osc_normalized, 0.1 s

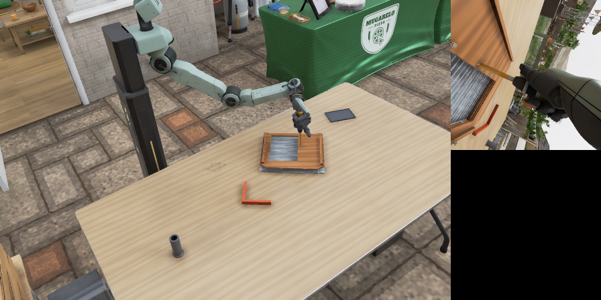R 470 -589 166, -88 -32 -35, 36 -93 -4, 0, tips 80 114 94, 28 39 86, 7 37 70, -15 36 62. Base. Camera -449 -1860 1331, 31 71 -63, 88 -47 -10

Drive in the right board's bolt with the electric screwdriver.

[0.000, 0.000, 0.000, 0.000, 0.000, 0.000, 0.99, 0.000, 0.000, 0.000, 0.000, 0.000, 0.000, 0.000, 0.000, 0.000, 0.000, 0.000, 0.000, 0.000, 0.000, 0.000]
